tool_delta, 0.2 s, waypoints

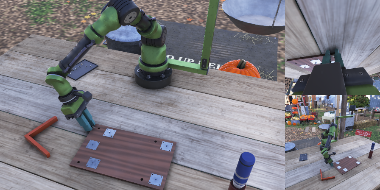R -204 726 709, 39 91 -12, 29 1 96, 17. Camera 1502, -1 64 77, 100 1 0

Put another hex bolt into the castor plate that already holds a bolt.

R500500501500500500491
